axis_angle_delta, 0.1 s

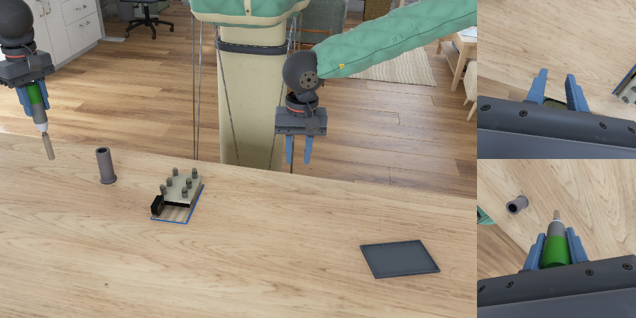R 664 -343 274, 0 0 -100, 94 -34 0, 31. L 590 267 183, 0 2 -100, 15 -99 -2, 30. Base. Camera 1413 335 721, -81 -21 -55, -25 97 0

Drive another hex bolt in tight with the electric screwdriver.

right position: 0.1 -0.1 0.0; gripper: 0.0
left position: 0.4 -5.2 0.0; rotation: 0.95 0.31 0.00 1.0
base: 0.0 0.0 0.0
